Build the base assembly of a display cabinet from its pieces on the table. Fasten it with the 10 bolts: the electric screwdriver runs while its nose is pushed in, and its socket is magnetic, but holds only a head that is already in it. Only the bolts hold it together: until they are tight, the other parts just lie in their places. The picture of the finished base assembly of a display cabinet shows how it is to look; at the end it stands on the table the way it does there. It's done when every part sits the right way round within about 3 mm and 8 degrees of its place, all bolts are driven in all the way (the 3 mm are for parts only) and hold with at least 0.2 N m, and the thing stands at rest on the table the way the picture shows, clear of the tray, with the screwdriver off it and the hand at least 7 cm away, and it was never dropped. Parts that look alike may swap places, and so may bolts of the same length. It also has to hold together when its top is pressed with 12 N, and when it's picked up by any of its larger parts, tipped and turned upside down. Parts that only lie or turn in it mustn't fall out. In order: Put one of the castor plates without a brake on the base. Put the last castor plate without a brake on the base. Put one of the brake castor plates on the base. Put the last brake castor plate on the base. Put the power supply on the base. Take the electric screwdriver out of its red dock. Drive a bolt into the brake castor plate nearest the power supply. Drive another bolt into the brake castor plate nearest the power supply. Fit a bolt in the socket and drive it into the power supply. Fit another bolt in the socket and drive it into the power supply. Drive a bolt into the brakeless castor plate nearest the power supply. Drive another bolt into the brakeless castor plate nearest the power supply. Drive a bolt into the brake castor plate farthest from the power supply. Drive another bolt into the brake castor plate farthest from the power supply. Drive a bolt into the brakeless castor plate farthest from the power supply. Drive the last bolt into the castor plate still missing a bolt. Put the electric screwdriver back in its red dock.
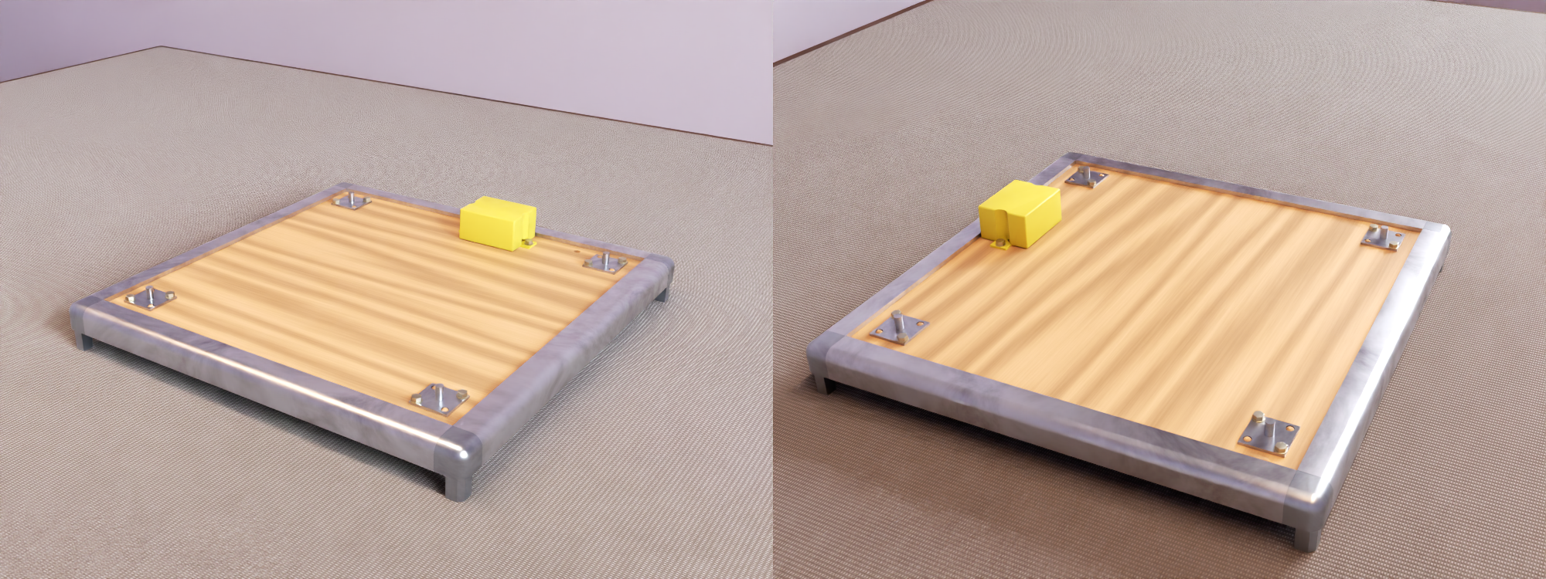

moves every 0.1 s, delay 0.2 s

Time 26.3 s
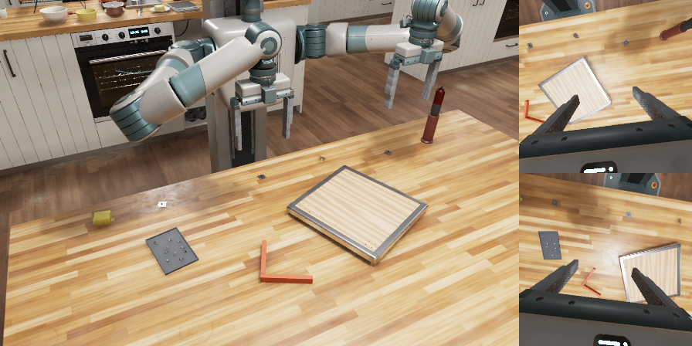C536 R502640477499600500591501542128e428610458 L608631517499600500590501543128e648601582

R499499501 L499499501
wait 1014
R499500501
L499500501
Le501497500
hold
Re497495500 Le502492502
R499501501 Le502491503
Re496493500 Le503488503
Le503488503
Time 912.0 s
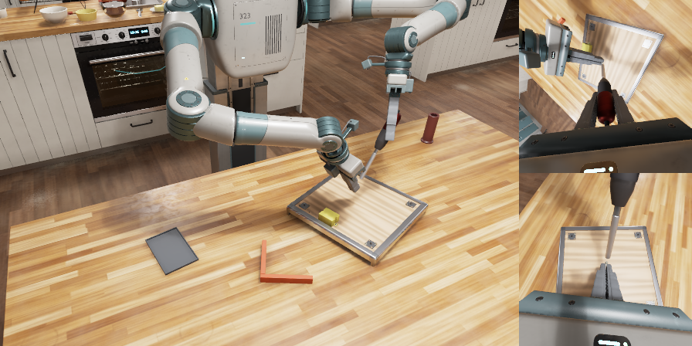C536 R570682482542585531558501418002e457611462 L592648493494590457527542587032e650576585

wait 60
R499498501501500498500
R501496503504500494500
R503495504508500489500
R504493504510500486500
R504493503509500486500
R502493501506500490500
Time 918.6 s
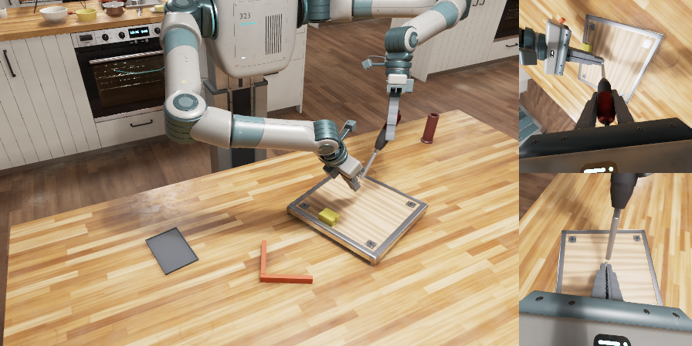C536 R570682482546582533558501419002e455613463 L592648493494590457527542586032e650576585

R501494501
hold
R500496501
hold
R500498502
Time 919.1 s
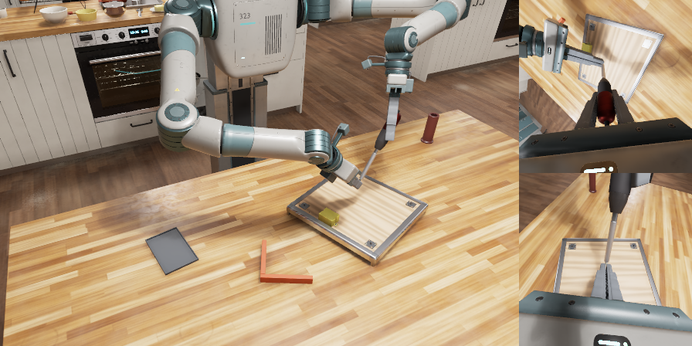C536 R572680483556573540558500419002e450620464 L592648493494590457527542587032e650576585

hold
hold
R500498502
R500498502499500501500
R500498502497500504500
R499498501495500507500 L498498500499502500500
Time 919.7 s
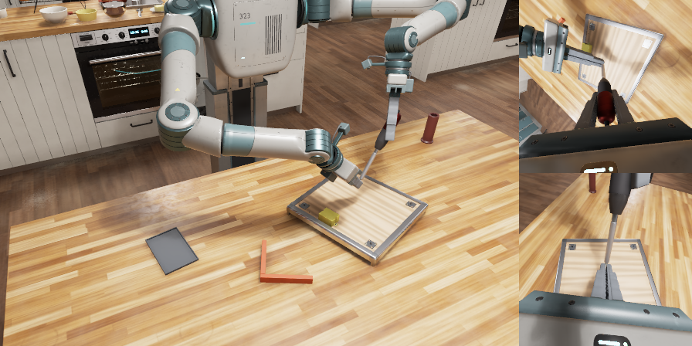C536 R572680483555573540558500419002e450619464 L592648493494590458527542587032e650576585

R498497500494500509500 L498498499496508498500
R498497500493500509500 L498497498492515496500
R497496500493500510500 L497497497488524493500
R497496500494500509500 L496497496485530491500
R498496500496500506500 L495496496483535489500e507508524
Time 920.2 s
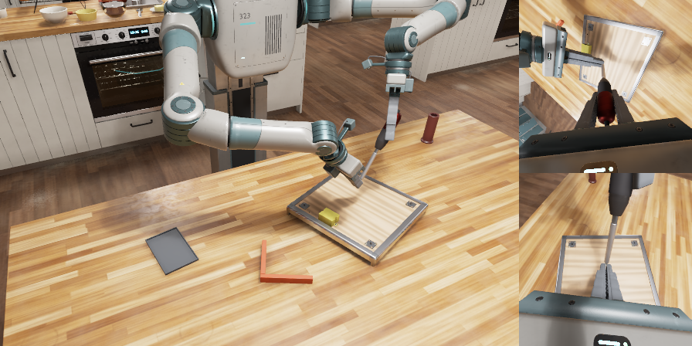C536 R572679483550579536558500419002e454614463 L592648493494590456531543585032e651576586

R499497501 L495495496482537488500
L494495497482538487500
L493496498482538487500
L493496498481538487500
L494495499481538487500
